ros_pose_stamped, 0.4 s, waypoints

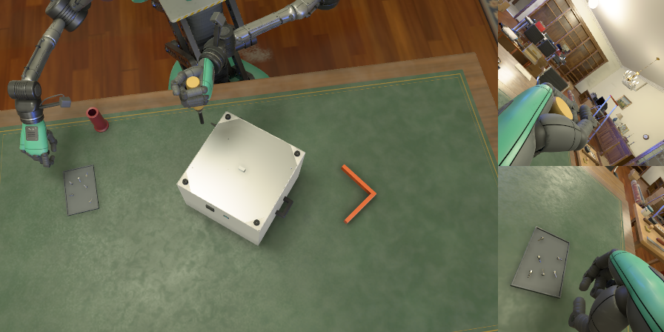R 290 -641 93, 0 0 -100, 87 -50 0, 2, tips 18 34 107, 18 59 108, 6 44 74, -10 40 66, -21 39 60. L 475 -289 429, -2 -99 11, -100 1 -9, 0, tips 36 -63 103, 20 -35 71, 6 -34 70, -9 -32 64, -22 -31 61. Base. Camera 1007 -367 1296, -32 17 -93, 48 88 0
right_pose: {position: {x: 0.2898, y: -0.6413, z: 0.0935}, orientation: {x: 0.866, y: 0.500, z: -0.001, w: 0.001}}
right_gripper: {position: 0.0023}
right_thumb: {thumb_x: 0.0178, thumb_y: 0.0342, thumb_z: 0.1067}
right_index: {index_x: 0.0184, index_y: 0.0595, index_z: 0.1079}
right_middle: {middle_x: 0.0058, middle_y: 0.0435, middle_z: 0.0742}
right_ring: {ring_x: -0.0099, ring_y: 0.0401, ring_z: 0.0663}
right_little: {little_x: -0.0212, little_y: 0.0392, little_z: 0.0597}
left_pose: {position: {x: 0.4747, y: -0.2886, z: 0.4292}, orientation: {x: 0.445, y: -0.499, z: 0.545, w: 0.506}}
left_gripper: {position: 0.0000}
left_thumb: {thumb_x: 0.0358, thumb_y: -0.0631, thumb_z: 0.1026}
left_index: {index_x: 0.0197, index_y: -0.0355, index_z: 0.0709}
left_middle: {middle_x: 0.0055, middle_y: -0.0340, middle_z: 0.0698}
left_ring: {ring_x: -0.0092, ring_y: -0.0325, ring_z: 0.0636}
left_little: {little_x: -0.0218, little_y: -0.0313, little_z: 0.0609}
base: {forward: 0.0000, left: 0.0000, turn_left: 0.000}

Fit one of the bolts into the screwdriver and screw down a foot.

right_pose: {position: {x: 0.3075, y: -0.6484, z: 0.0908}, orientation: {x: 0.852, y: 0.523, z: 0.019, w: -0.015}}
right_gripper: {position: 0.0025}
right_thumb: {thumb_x: 0.0178, thumb_y: 0.0340, thumb_z: 0.1068}
right_index: {index_x: 0.0183, index_y: 0.0592, index_z: 0.1079}
right_middle: {middle_x: 0.0057, middle_y: 0.0437, middle_z: 0.0745}
right_ring: {ring_x: -0.0099, ring_y: 0.0401, ring_z: 0.0664}
right_little: {little_x: -0.0212, little_y: 0.0393, little_z: 0.0598}
left_pose: {position: {x: 0.5343, y: -0.1809, z: 0.4931}, orientation: {x: 0.498, y: -0.396, z: 0.544, w: 0.547}}
left_thumb: {thumb_x: 0.0346, thumb_y: -0.0652, thumb_z: 0.1015}
left_index: {index_x: 0.0205, index_y: -0.0436, index_z: 0.0550}
left_middle: {middle_x: 0.0052, middle_y: -0.0450, middle_z: 0.0608}
left_ring: {ring_x: -0.0094, ring_y: -0.0414, ring_z: 0.0544}
left_little: {little_x: -0.0216, little_y: -0.0404, little_z: 0.0450}
